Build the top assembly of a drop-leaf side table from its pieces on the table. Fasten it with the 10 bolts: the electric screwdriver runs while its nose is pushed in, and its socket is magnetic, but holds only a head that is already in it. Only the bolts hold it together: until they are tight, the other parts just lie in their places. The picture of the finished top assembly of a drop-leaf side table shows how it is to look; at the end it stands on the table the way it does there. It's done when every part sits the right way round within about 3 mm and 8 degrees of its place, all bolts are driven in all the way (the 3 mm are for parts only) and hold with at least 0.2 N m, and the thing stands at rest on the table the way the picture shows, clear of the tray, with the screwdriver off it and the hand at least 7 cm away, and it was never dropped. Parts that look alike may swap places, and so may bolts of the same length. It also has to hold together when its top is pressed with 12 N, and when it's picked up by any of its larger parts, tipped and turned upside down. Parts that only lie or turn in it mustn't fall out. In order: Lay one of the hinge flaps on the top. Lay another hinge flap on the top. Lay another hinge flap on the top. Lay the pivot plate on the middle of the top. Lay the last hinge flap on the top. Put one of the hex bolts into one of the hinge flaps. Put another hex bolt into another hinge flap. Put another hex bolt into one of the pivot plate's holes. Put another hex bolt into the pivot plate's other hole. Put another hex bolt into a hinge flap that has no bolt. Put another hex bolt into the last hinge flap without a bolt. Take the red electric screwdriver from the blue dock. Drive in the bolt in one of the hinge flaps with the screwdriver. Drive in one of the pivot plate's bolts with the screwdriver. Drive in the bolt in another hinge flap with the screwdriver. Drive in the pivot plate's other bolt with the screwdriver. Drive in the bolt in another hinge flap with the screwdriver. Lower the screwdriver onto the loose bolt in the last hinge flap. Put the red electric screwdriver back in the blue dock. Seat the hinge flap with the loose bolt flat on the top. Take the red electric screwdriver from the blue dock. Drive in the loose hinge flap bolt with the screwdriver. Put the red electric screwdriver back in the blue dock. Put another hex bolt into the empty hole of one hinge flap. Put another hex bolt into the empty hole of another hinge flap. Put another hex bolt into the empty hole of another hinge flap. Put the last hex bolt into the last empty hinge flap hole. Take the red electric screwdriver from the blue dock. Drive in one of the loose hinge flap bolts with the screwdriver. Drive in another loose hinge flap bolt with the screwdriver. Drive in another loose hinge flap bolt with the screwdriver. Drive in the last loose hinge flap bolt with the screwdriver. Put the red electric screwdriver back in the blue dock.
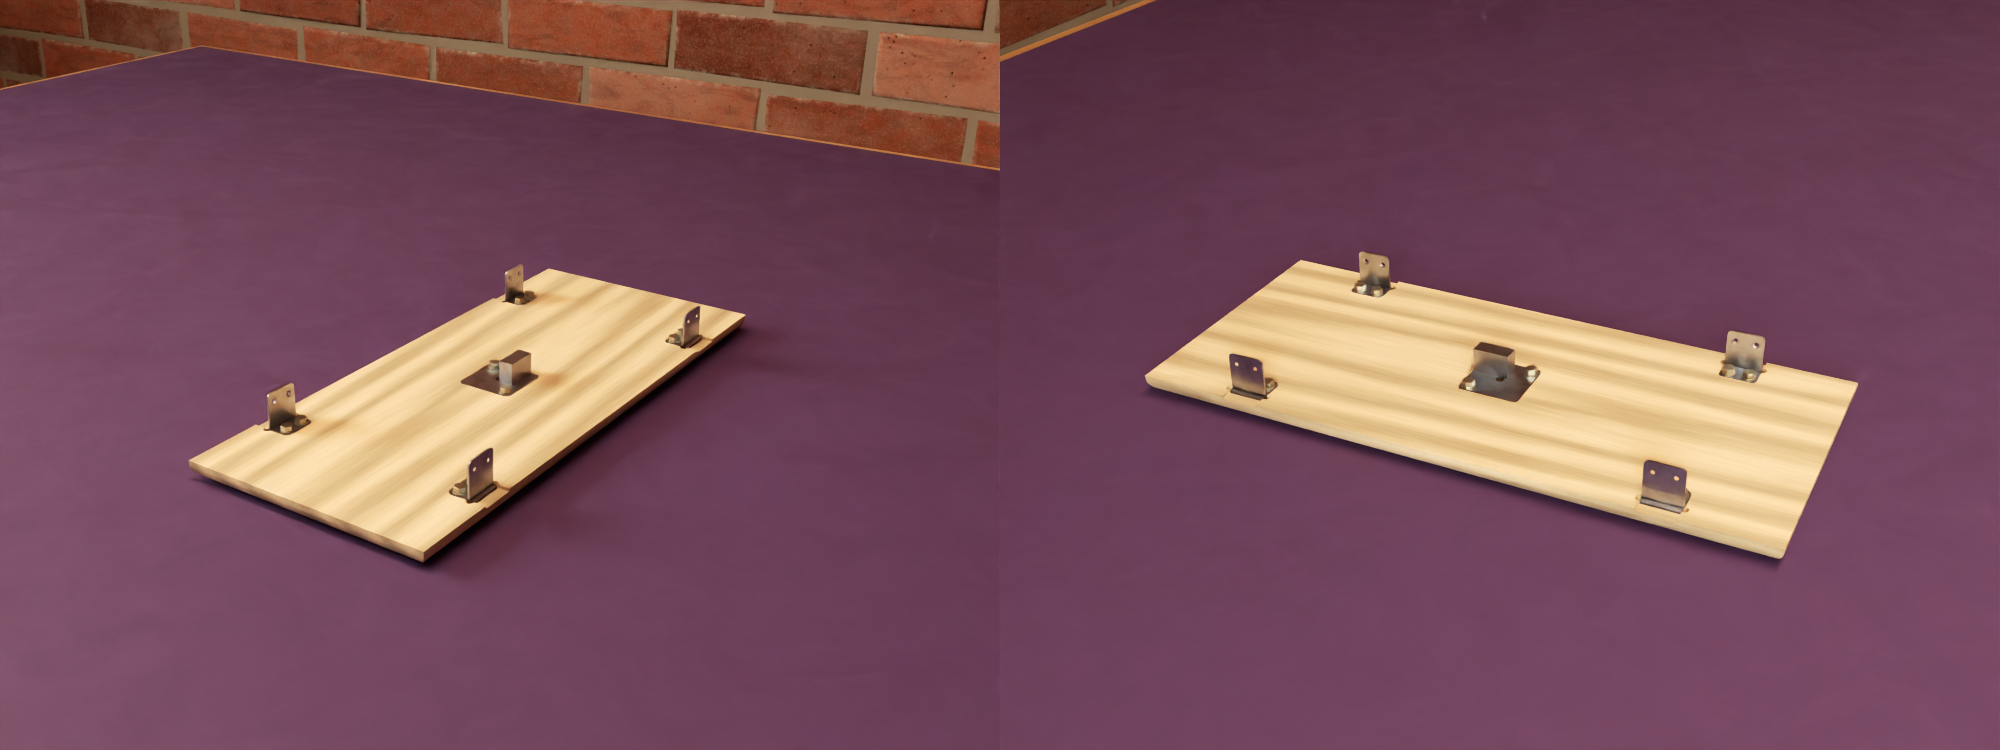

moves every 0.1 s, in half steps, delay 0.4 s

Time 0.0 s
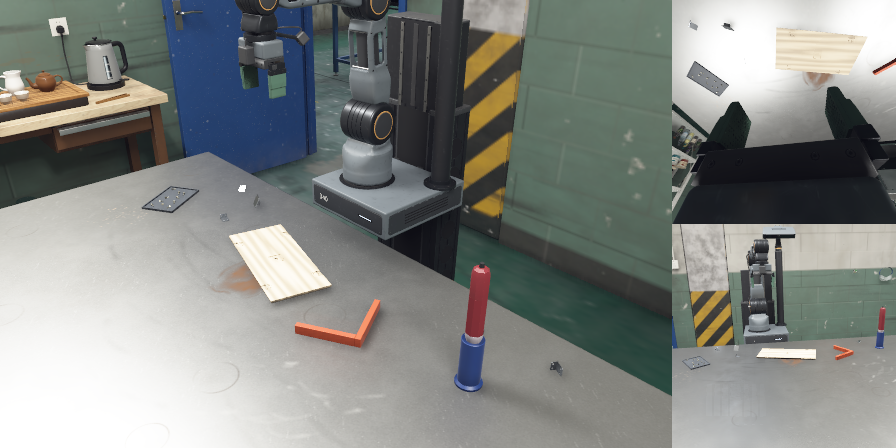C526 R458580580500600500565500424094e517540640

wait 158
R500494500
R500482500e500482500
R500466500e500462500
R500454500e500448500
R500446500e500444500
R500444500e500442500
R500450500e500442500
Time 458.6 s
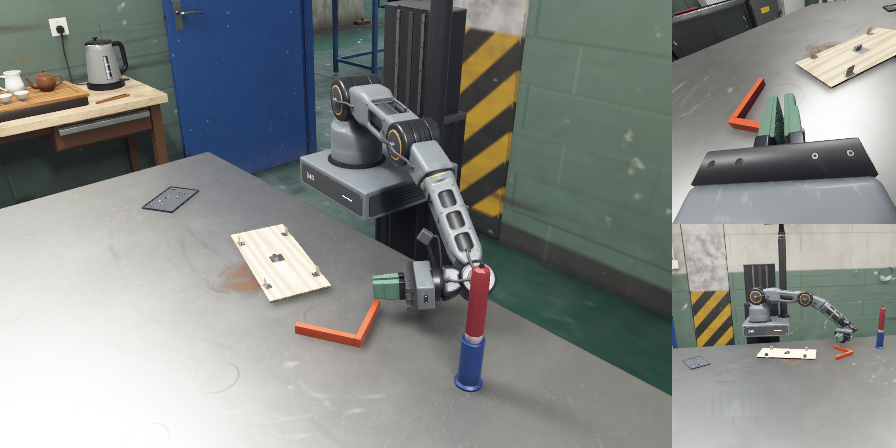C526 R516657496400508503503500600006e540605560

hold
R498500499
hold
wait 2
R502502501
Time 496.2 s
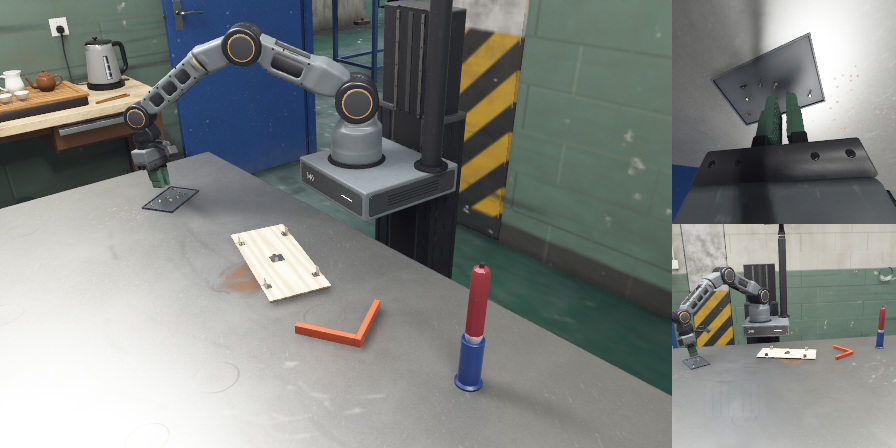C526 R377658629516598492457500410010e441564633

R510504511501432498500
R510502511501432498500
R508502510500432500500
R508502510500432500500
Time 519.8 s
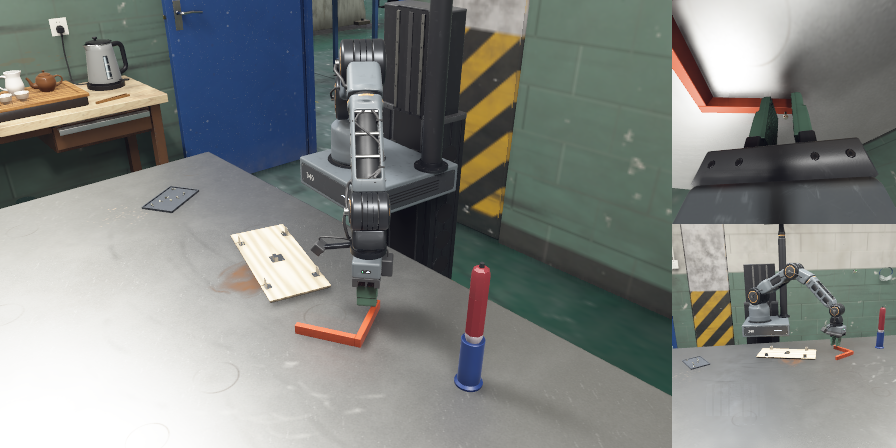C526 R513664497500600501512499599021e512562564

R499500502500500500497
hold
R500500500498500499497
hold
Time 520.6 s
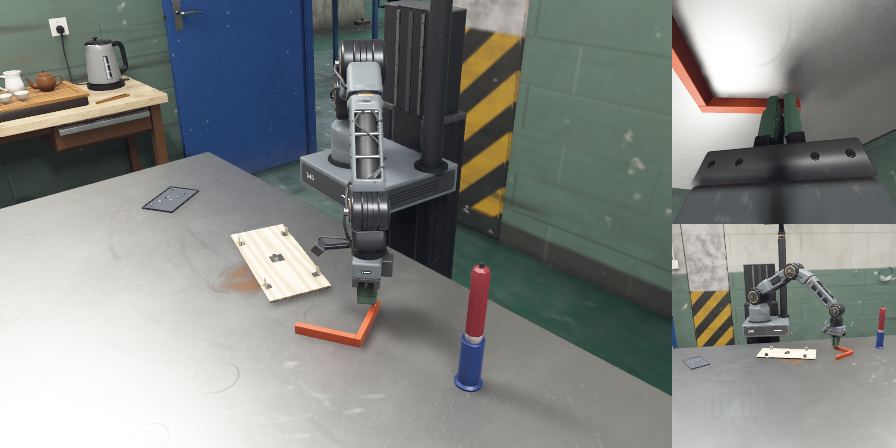C526 R513664497500600501512499599005e512561564

hold
hold
hold
hold
hold
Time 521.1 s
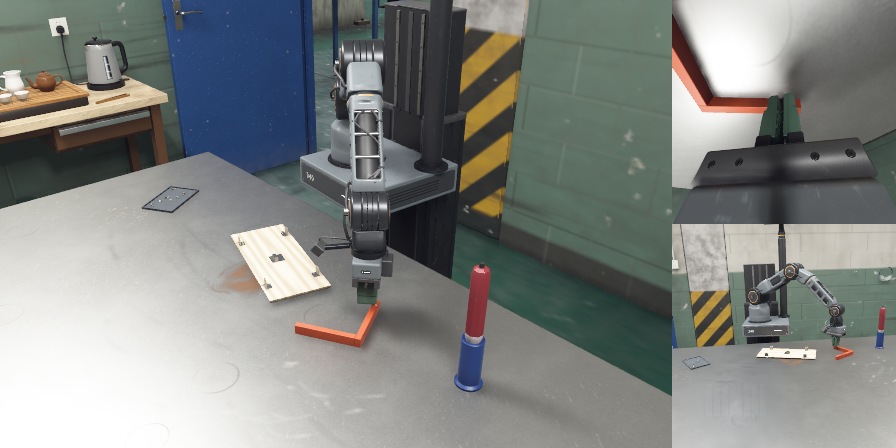C526 R513664497500600501512499599005e512562564

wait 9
R500494500
R502486501
R491482511500502500500
R467484529500508500500
R444488548500514500500
R434492561500518500500
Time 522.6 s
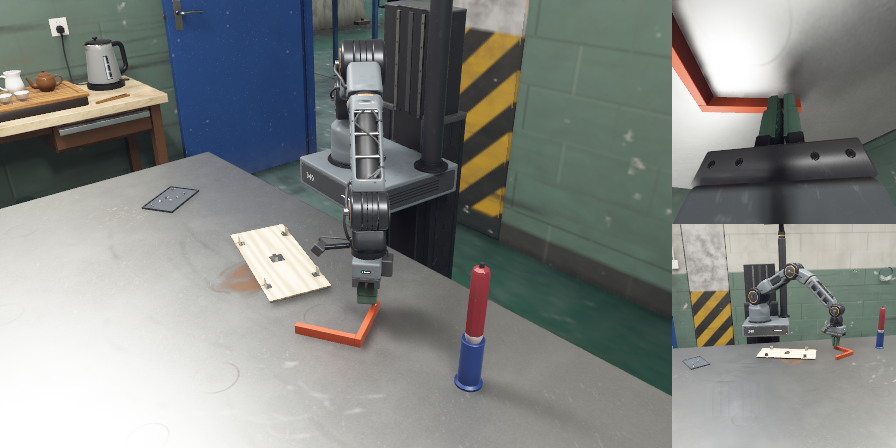C526 R513663497500600501512499599005e512561565

R430494568500518500500
R428496567502518501500
R428498567502520501500
R428500567500520500500
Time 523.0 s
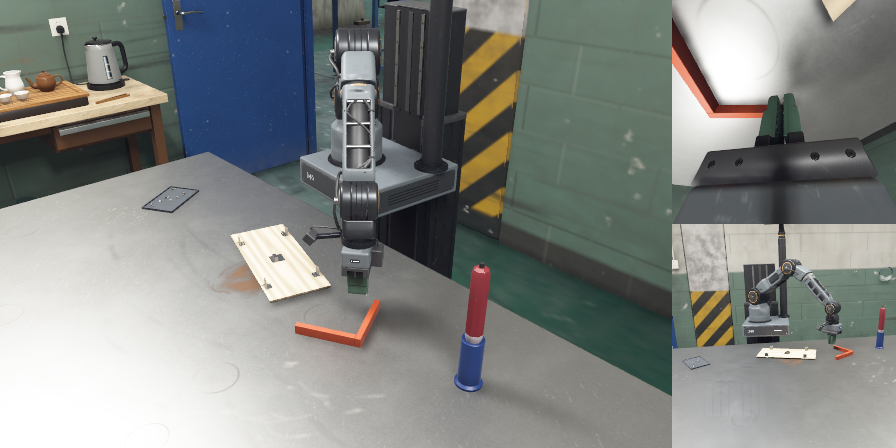C526 R507660503500600500518500598005e509555568

R429498565500518500500
R429494565502520501500
R428494567502520501500
R428498571500518500500
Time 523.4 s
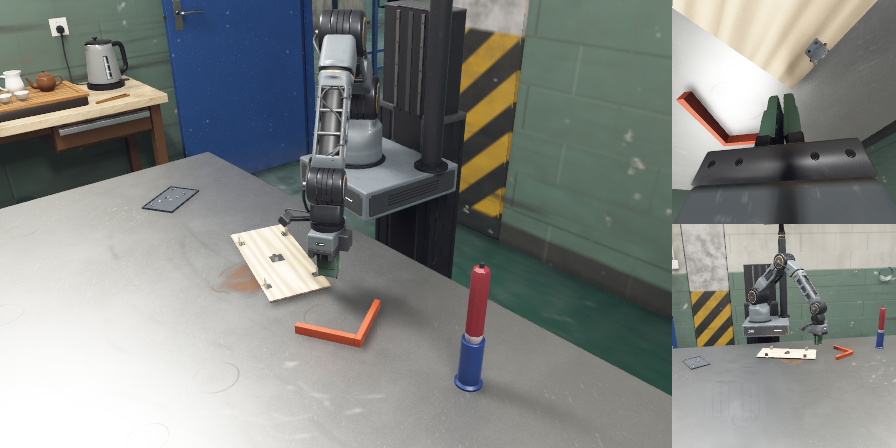C526 R490659519500600501534500594005e499546577

R433502567500518500500
R436502558502518501500
R445500546502514501500
R462498533500508500500
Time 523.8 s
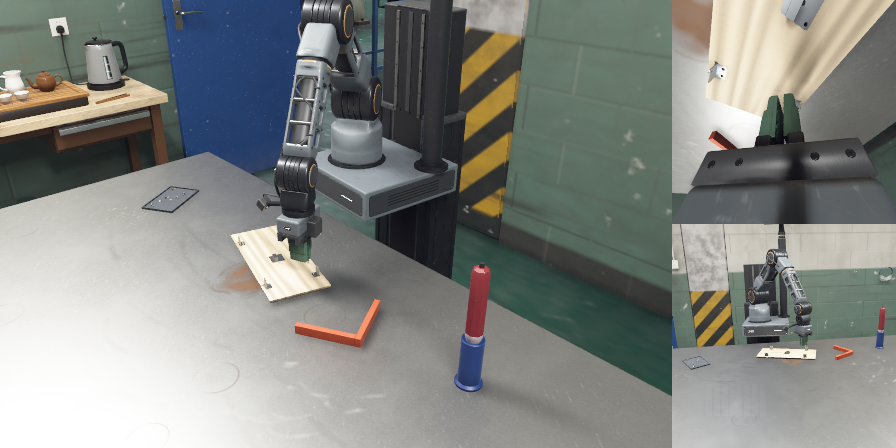C526 R476658532500600501545499589005e494542582

R481498521500506500500
hold
hold
hold
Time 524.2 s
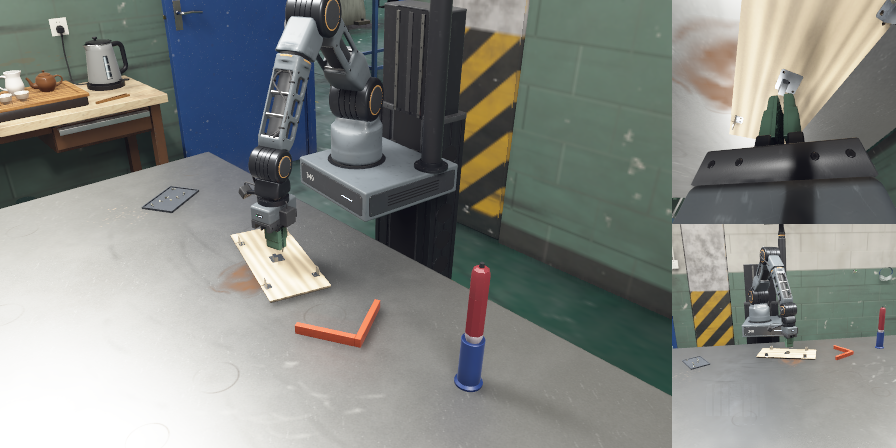C526 R462659545501600501556499583005e487540588

hold
hold
hold
hold
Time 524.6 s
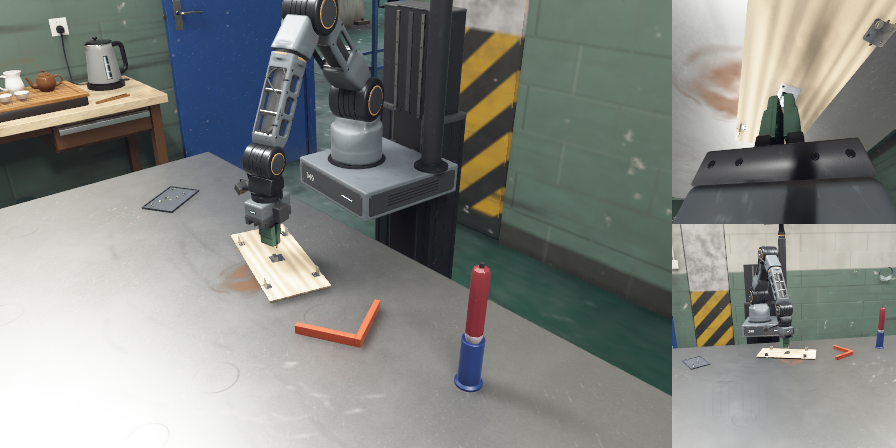C526 R460658547501600501558499581005e485539590

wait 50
R497500501
R495502504
R489502507
R481504512
R479510513
R483520509
R492524502
R499524502
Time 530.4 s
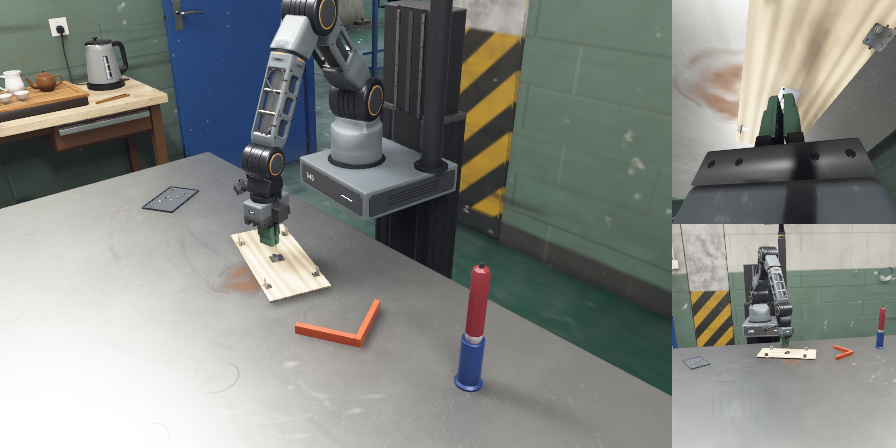C526 R458659548501600501558499581005e484540590

R502518501
R502512501
hold
hold
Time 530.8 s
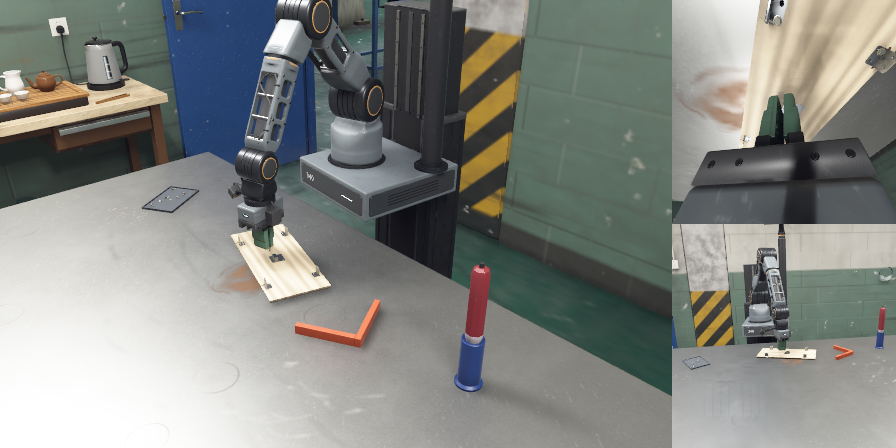C526 R455662550501600501558499581005e482542589

R500500500
hold
hold
hold
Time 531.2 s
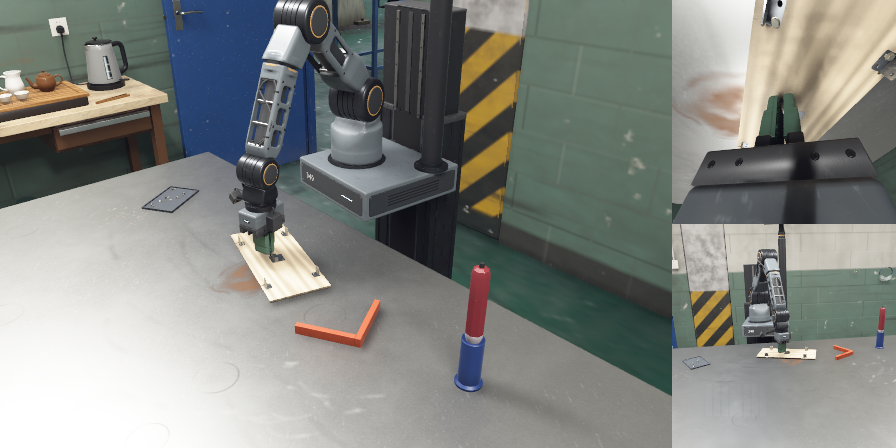C526 R456665550501600501558499581005e481543587

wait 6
R502502501
R502504504
R501504503
R500504500
R500504500
R500504500
R500506500
R500508500
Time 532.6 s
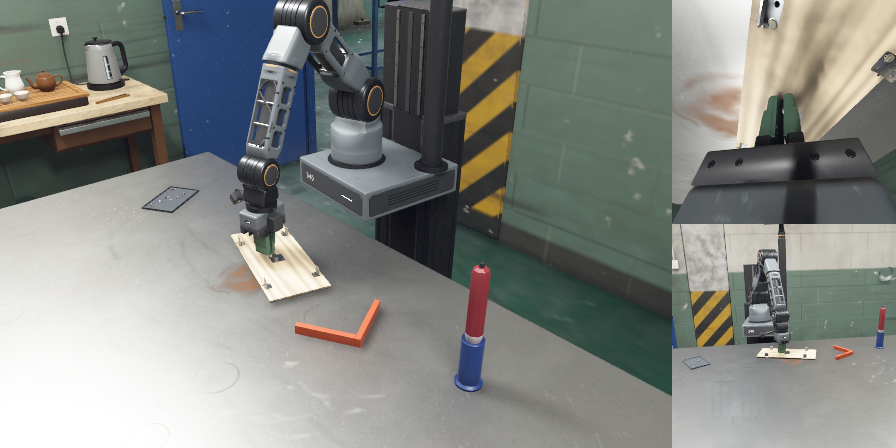C526 R456666550501600501558499581005e481544587

R500500500
hold
hold
hold
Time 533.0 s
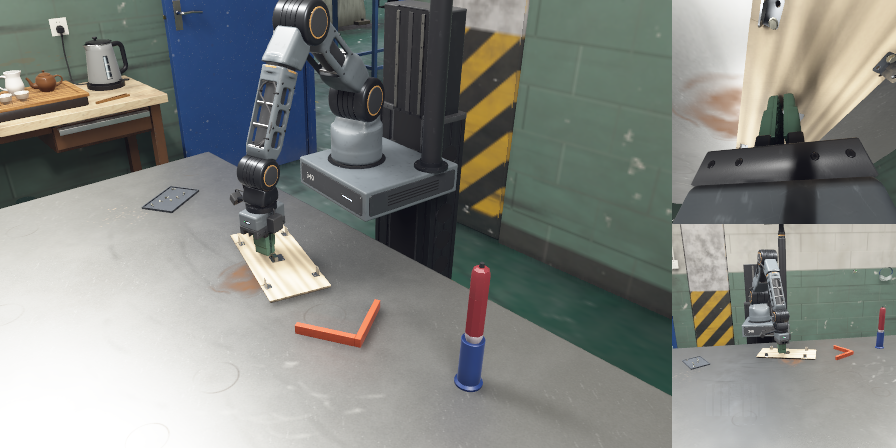C526 R456666550501600500558499581005e480544587

hold
hold
hold
hold
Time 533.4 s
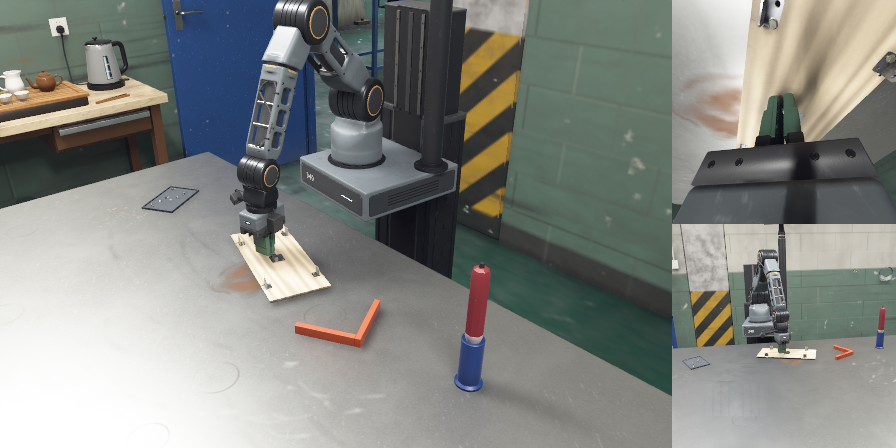C526 R456666550501600501558499581005e480544587

hold
hold
hold
hold
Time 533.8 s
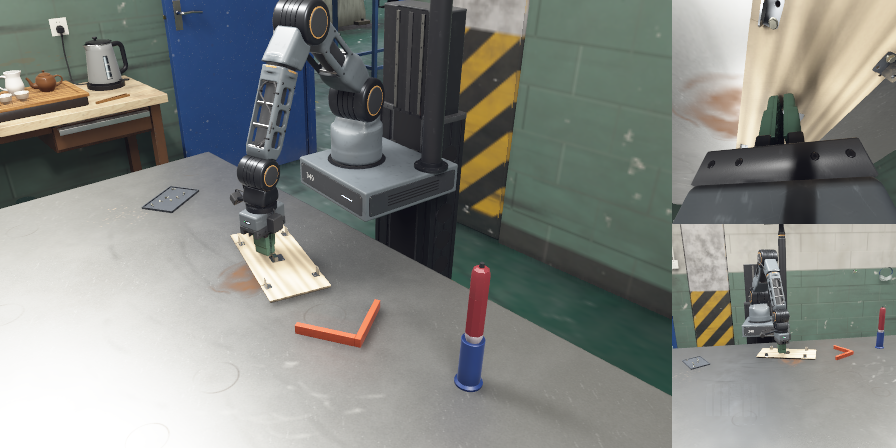C526 R456666550501600501558499581005e480544587

hold
hold
hold
hold
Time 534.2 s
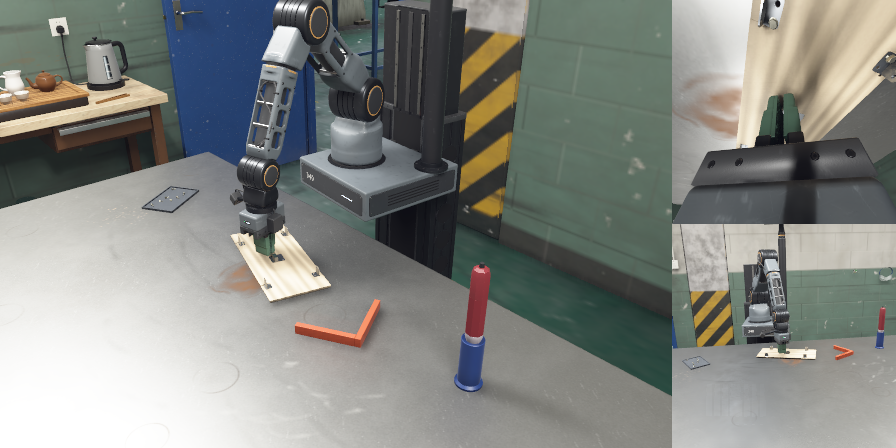C526 R456666550501600501558499581005e480544587

hold
hold
hold
hold
hold
R499502502
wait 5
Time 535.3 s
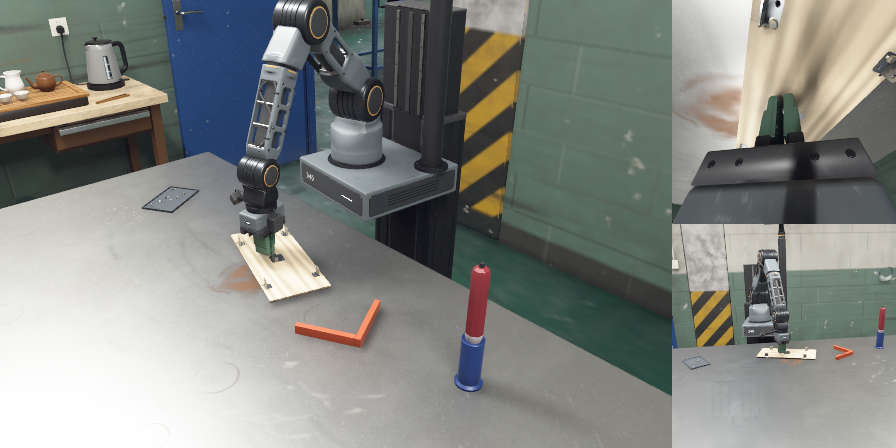C526 R456666550501600500558499581005e480544587

R500502500
hold
hold
R502502501
hold
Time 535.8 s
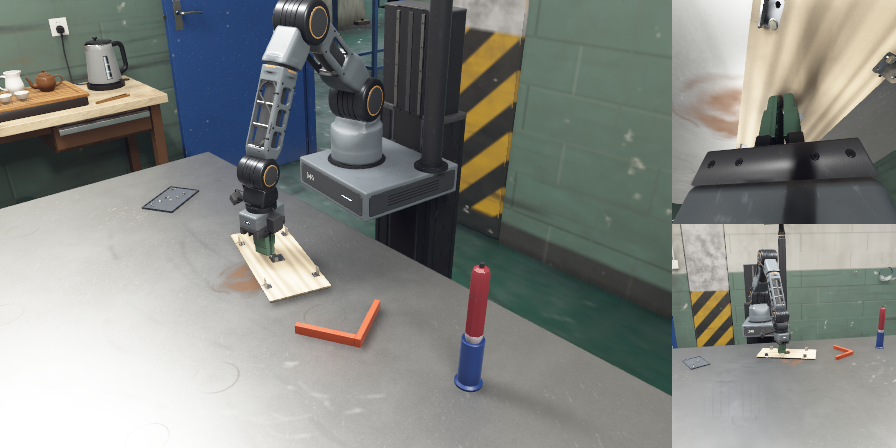C526 R456666550501600500558499581005e480544587

R501502503
R499502502
hold
R498502499
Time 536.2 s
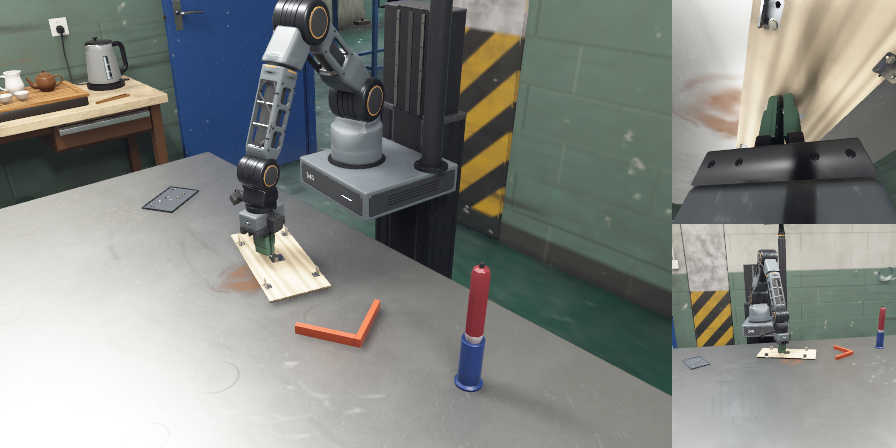C526 R456666550501600500558499581005e480544587

hold
R500502500
R502502501
hold
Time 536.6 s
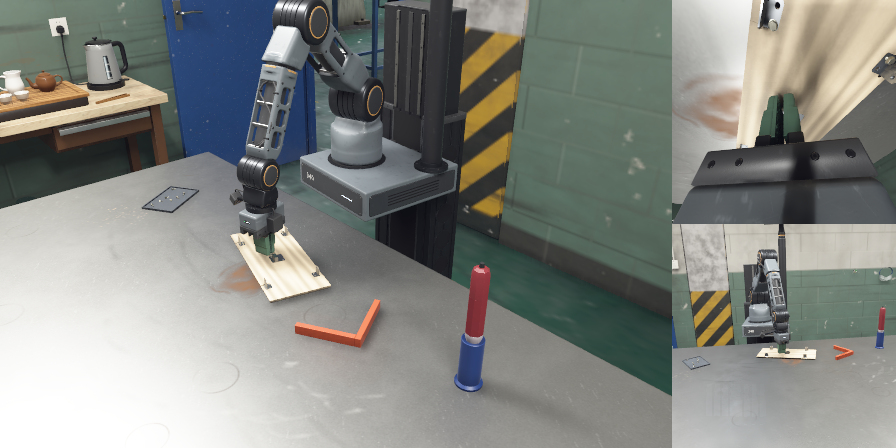C526 R456666550501600500558499581005e480544587

hold
hold
hold
hold
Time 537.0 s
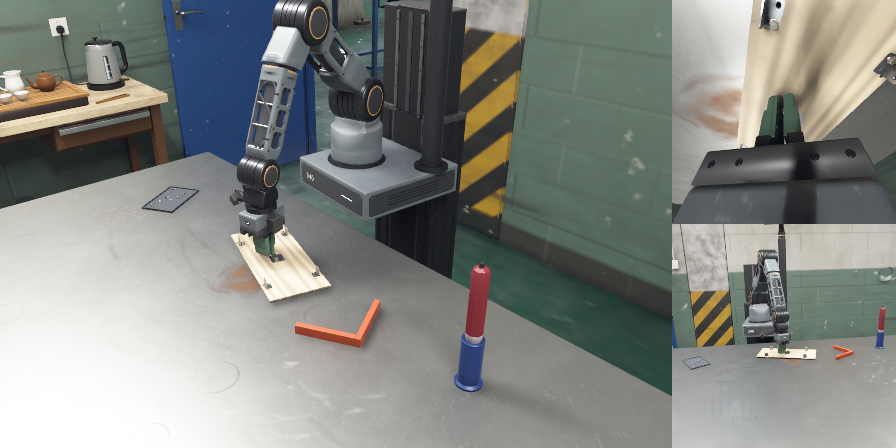C526 R456667550500600500558499581005e480544587

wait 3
R502502501
hold
R502504501
R502506501
R502508501
R502506501
R500500500
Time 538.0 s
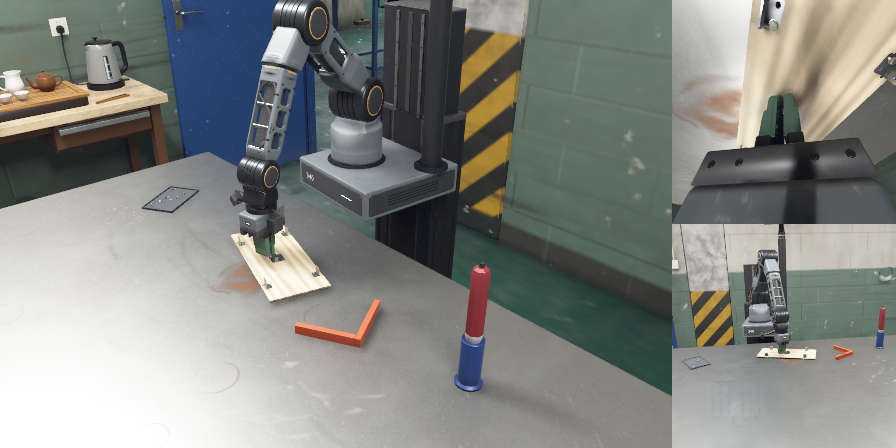C526 R456667550500600500558499581005e480544587

hold
hold
hold
hold
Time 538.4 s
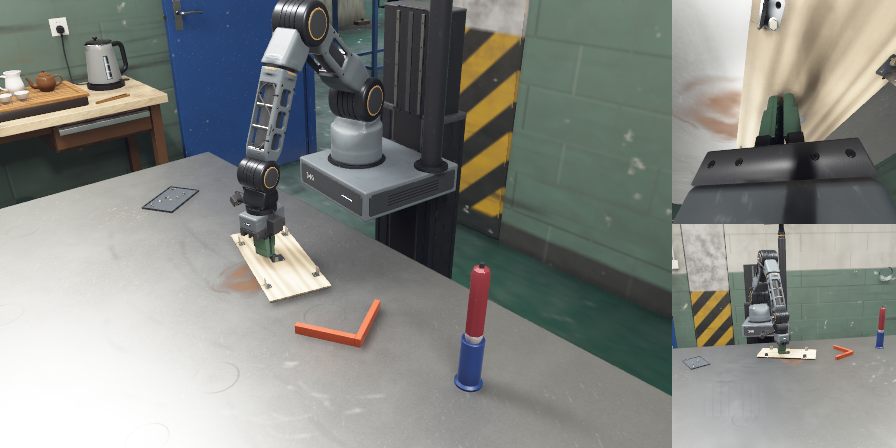C526 R456667550501600500558499581005e480544587

hold
hold
hold
hold
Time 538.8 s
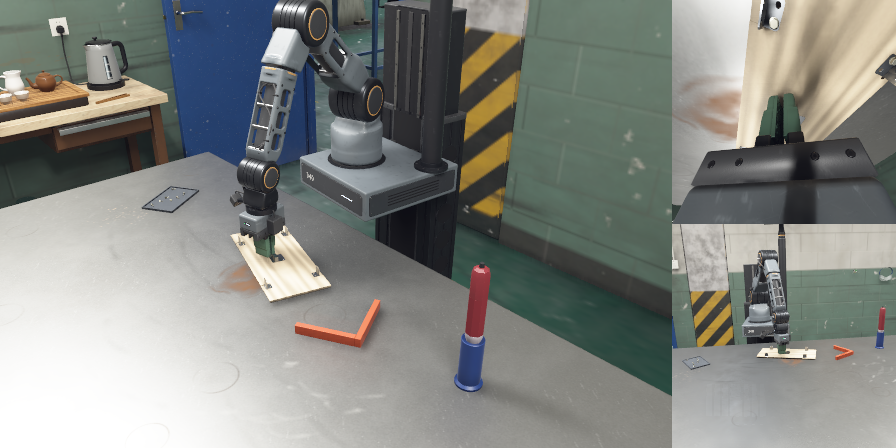C526 R456667550501600501558499581005e480544586

hold
hold
hold
hold
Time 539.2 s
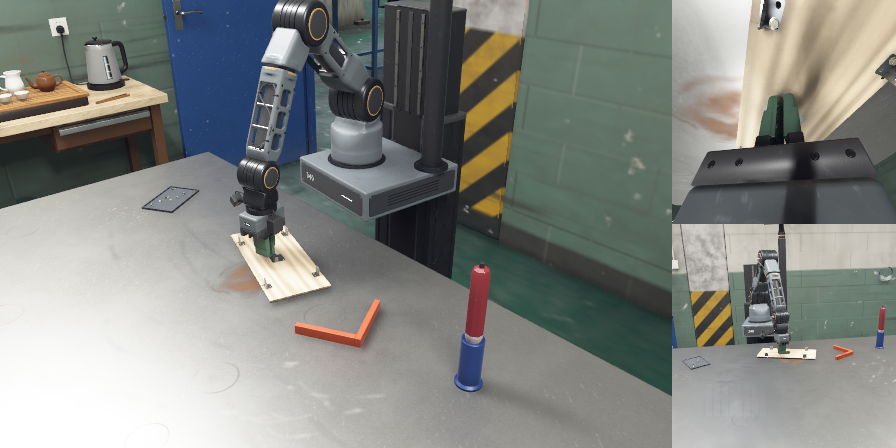C526 R456667550501600501558499581005e480544586

hold
hold
hold
hold
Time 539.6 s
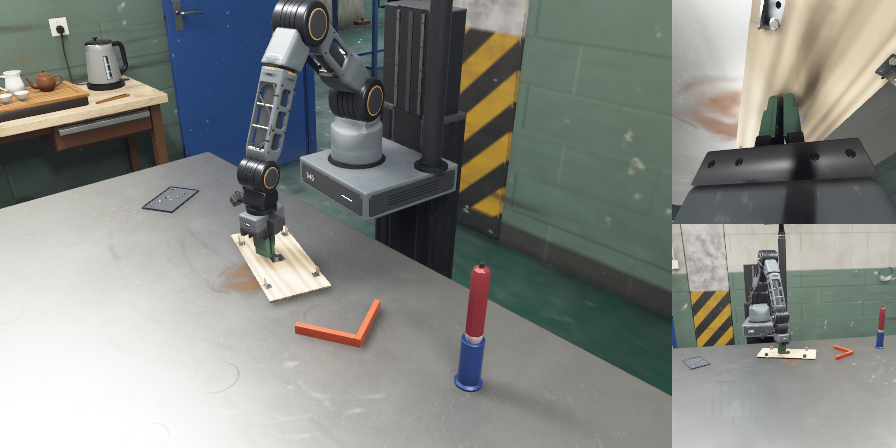C526 R456667550501600501558499581005e480544586

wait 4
R500500500500500500514
R500502500500500500505
hold
R500500500
R500498500500500500496
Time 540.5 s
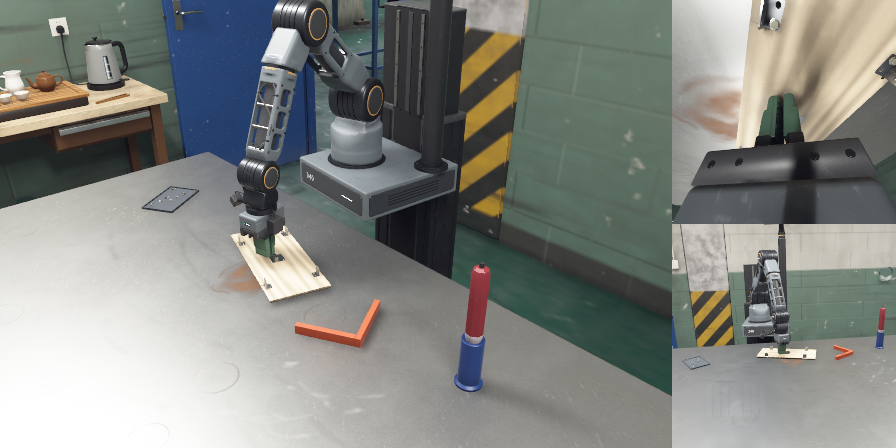C526 R456667550501600501558499581005e480544586

hold
R500496500
R500486500
R500476500500500500496
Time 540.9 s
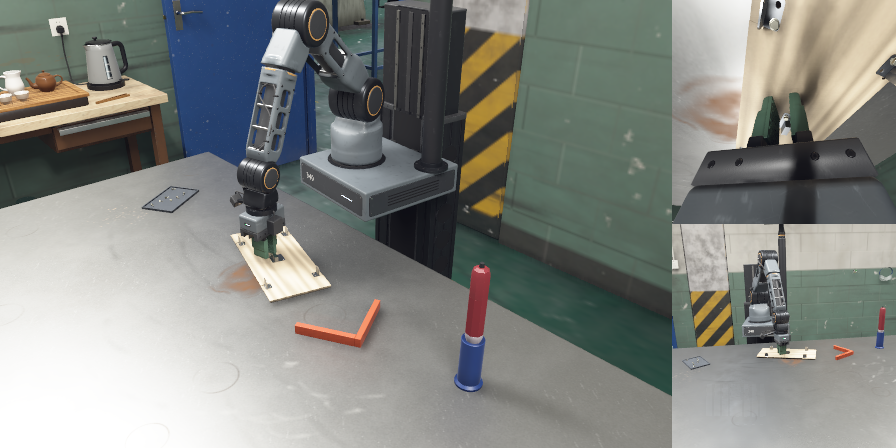C526 R456667550501600501558499581012e480544586

R499472502
R499474502
R502486501
hold
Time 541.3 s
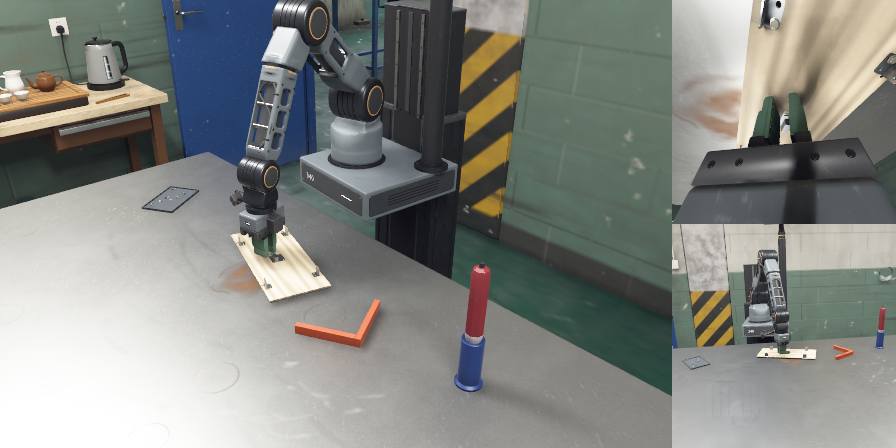C526 R456665550501600501558499581015e481543588

hold
hold
hold
hold
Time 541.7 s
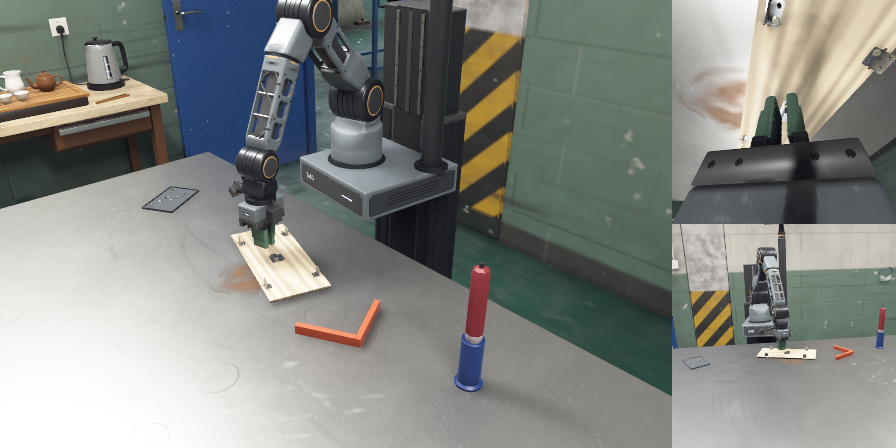C526 R456661550501600501558499581011e482541590

hold
hold
hold
hold
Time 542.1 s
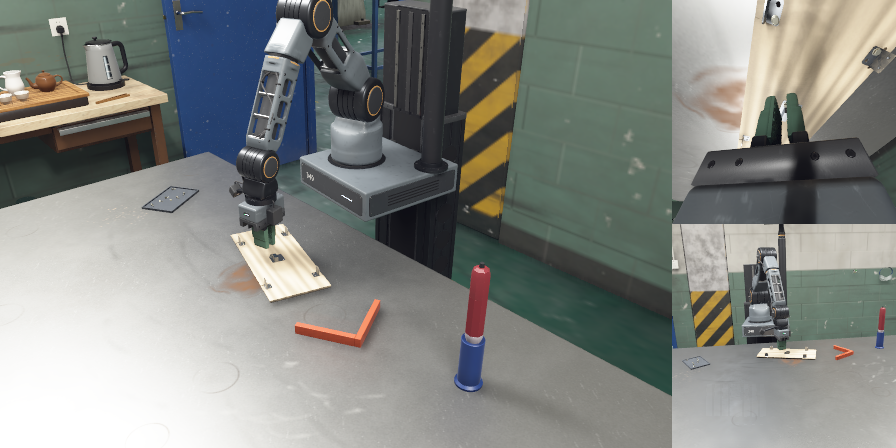C526 R456661550501600501558499581011e482541590

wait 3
R500494500
R499486502
R496480507500508500500
R487474518502526501500
R476476530503544502500
R466488538502558504500
R463500543503564502500
R462506545503566502500
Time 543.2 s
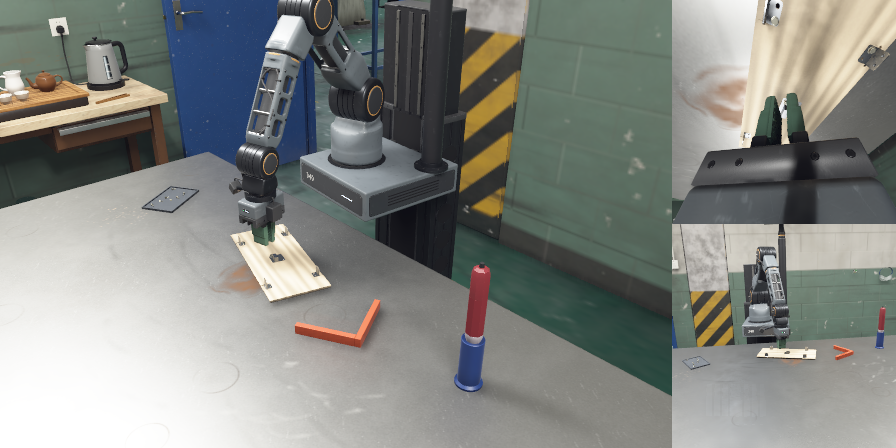C526 R455658551501600501562499578011e483538593

R460506544503566502500
R461506542503566502500
R464504541504566500500
R466504543504566500500
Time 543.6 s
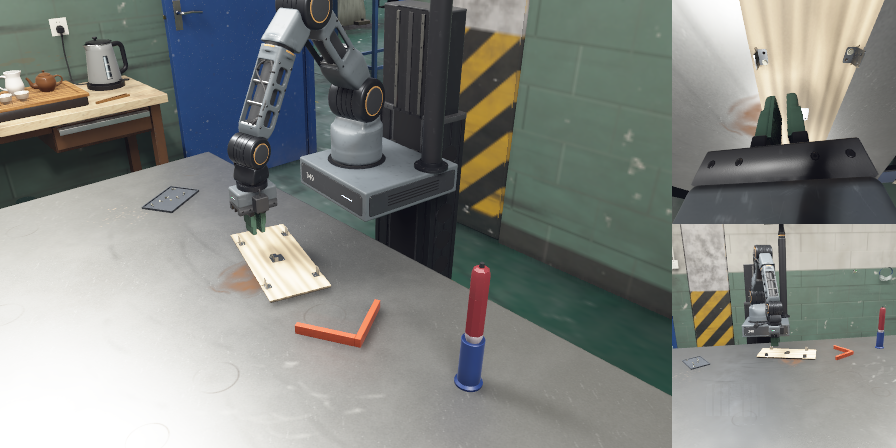C526 R449656559499600503587499550011e481537596

R465504544504566500500
R465504544505566499500
R466502543504566498500
R464502541503566499500
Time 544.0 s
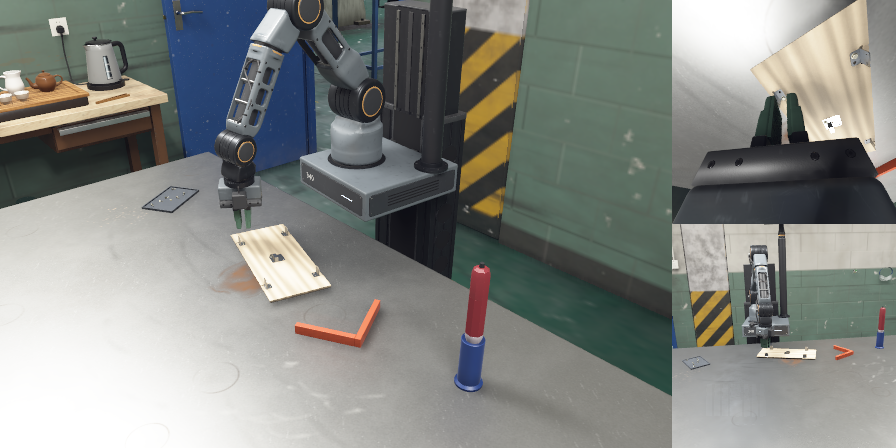C526 R440657569501600506600499497011e475538600

R463502543503566499500
R462504545504566498500
R460504544504566498500
R460504544502566497500
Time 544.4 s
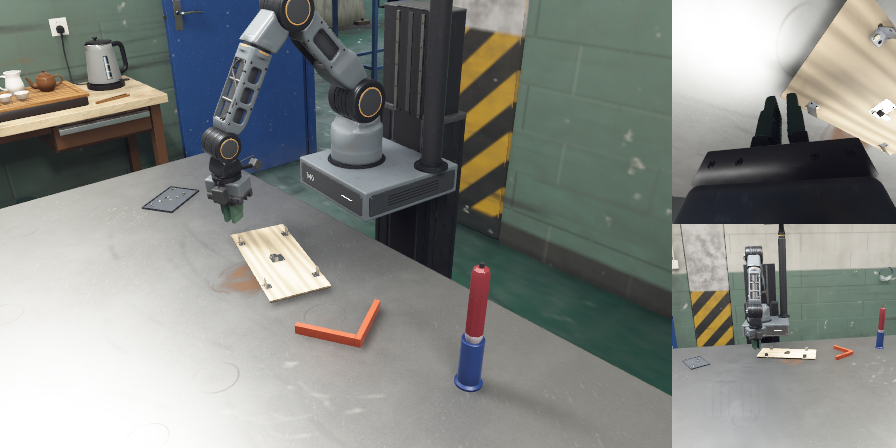C526 R434658578505600507589499454011e471539603

R460502544502566497500
R465500544502566497500
R466500543502566497500
R467502541500566496500
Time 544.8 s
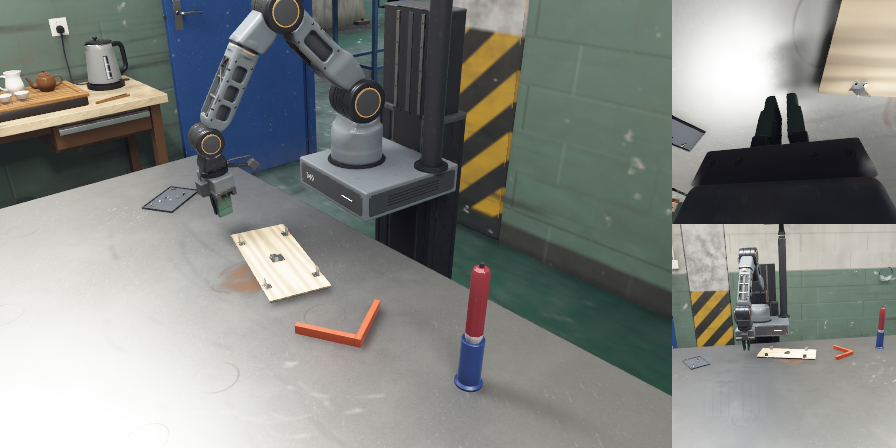C526 R424659589510599506550500413011e464541610

R465504540499566497500
R464502541499566497500
R464504541499564497500
R461504542499566497500
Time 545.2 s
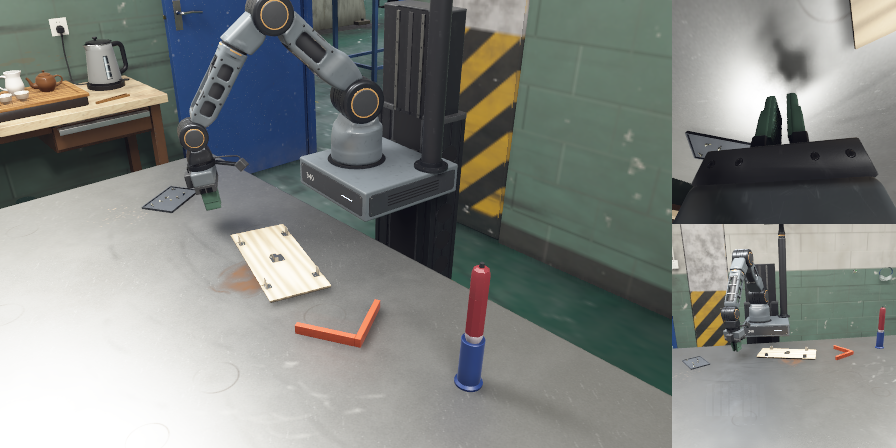C526 R417659598515599500503500400011e459544616

R460506544498566496500
R460506544498566496500
R460504541498566499500
R460504541498566499500
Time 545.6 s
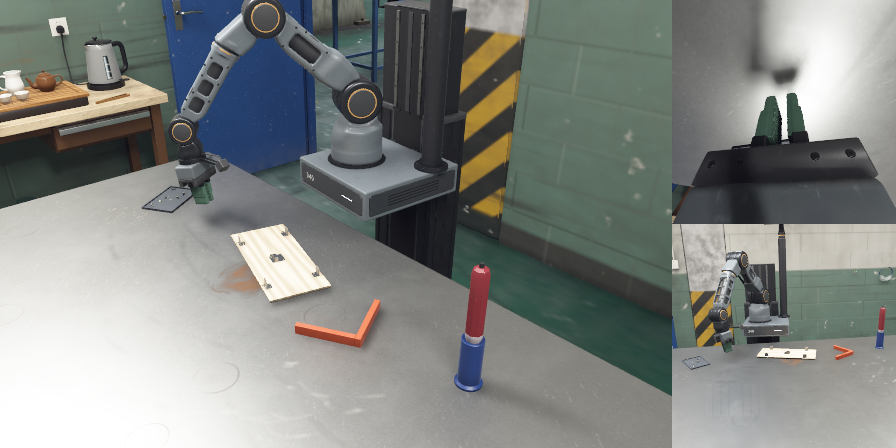C526 R410660606516599493460500408011e455545621

R460502541497566498500
R461502539496566500500
R461504539496566500500
R461506539497566501500
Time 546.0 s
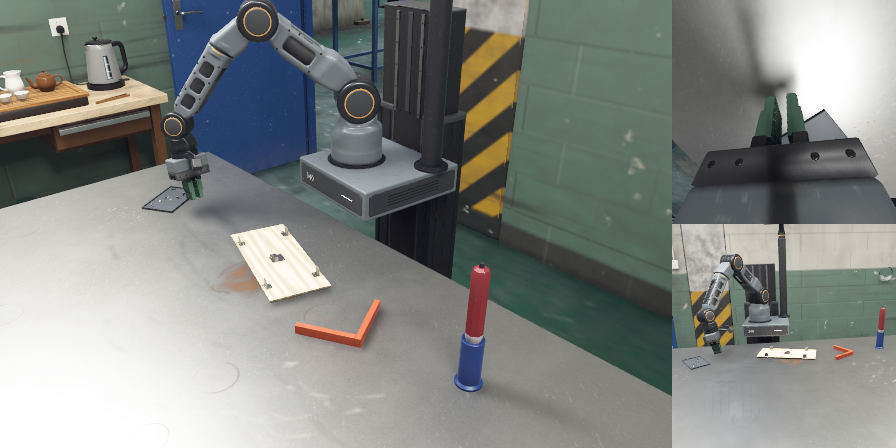C526 R402661615512598484421500439011e451549628

R460506544497566501500
R458504547497566501500
R459500546497562501500
R464500541496558502500
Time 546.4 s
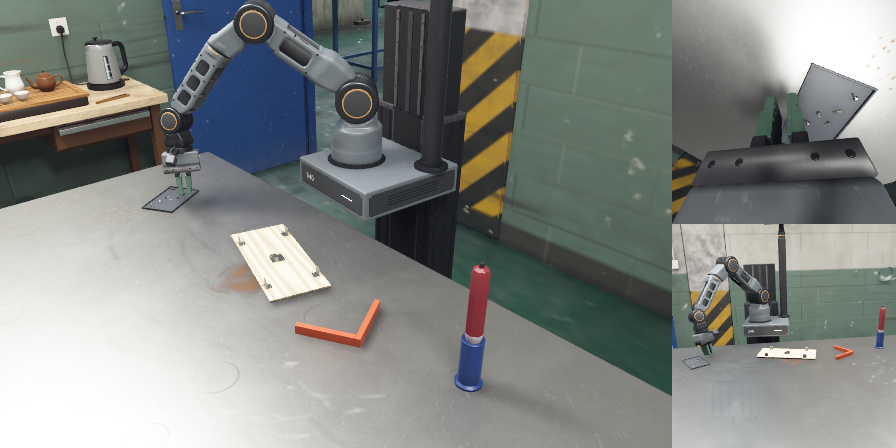C526 R392662624502597477400500491011e449552635

R472500532496548502500
R482500519499532502500
R489500510500518500500
R495500504500508500500
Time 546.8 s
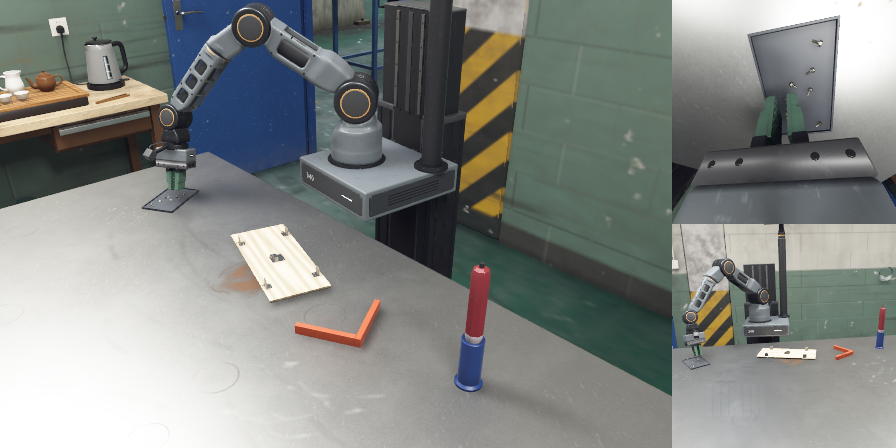C526 R384662633492597477406501533011e447554639

hold
hold
hold
hold
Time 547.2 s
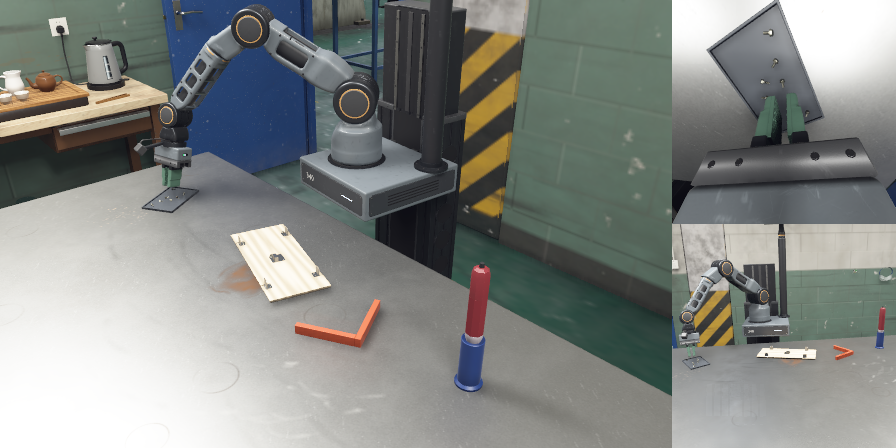C526 R380662638485596478418501557011e447555642

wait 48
R496502495
R490504485500498500500
R482510471
R473516459500496500500
R472520460
